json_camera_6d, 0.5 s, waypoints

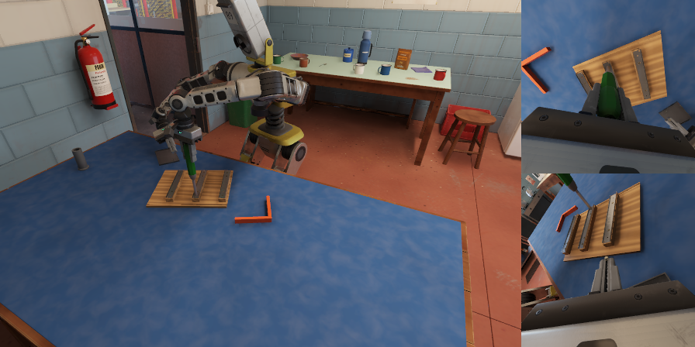R -400 -108 1362, 42 84 -33, -90 44 -1, 2. L -255 -59 1067, 1 84 54, -81 -31 49, 28. Base. Camera 734, -1 -84 -55
{"right": {"position": [-0.400, -0.108, 1.362], "rotation": [-0.135, -0.299, -0.945, -0.896, 0.445, -0.012], "gripper": 0.002}, "left": {"position": [-0.255, -0.059, 1.067], "rotation": [-0.581, 0.450, -0.679, -0.814, -0.307, 0.493], "gripper": 0.028}, "base": [0.000, 0.000, 0.000]}

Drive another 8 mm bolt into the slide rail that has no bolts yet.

{"right": {"position": [-0.366, -0.108, 1.338], "rotation": [0.115, -0.692, -0.713, -0.662, 0.481, -0.574], "gripper": 0.000}, "left": {"position": [-0.255, -0.054, 1.070], "rotation": [-0.581, 0.450, -0.678, -0.814, -0.307, 0.493], "gripper": 0.000}, "base": [0.000, 0.000, 0.000]}
